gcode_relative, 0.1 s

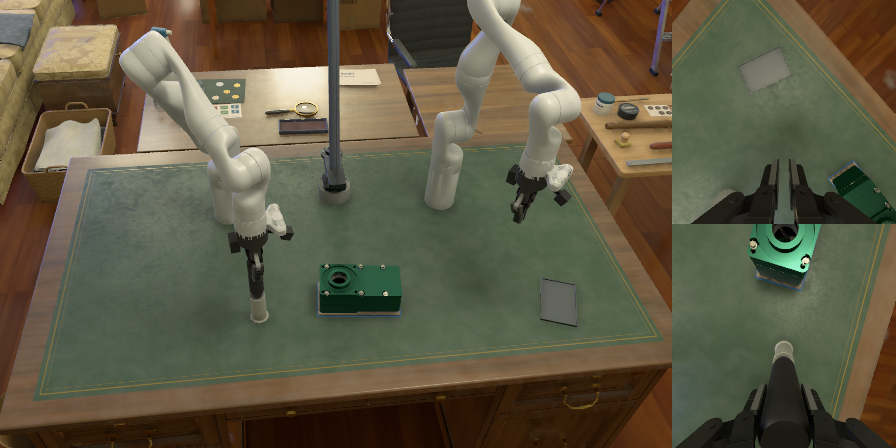R 458 -253 201, -1 0 -100, 99 17 -1, 36. L 426 405 291, 0 0 -100, 71 -71 0, 10. Camera 1457 -208 1349, -70 10 -71, 12 99 2

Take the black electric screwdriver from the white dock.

T1 G91 G1 X0.0 Y0.0 Z0.0 A0.0 B0.0 C0.0 S0.0
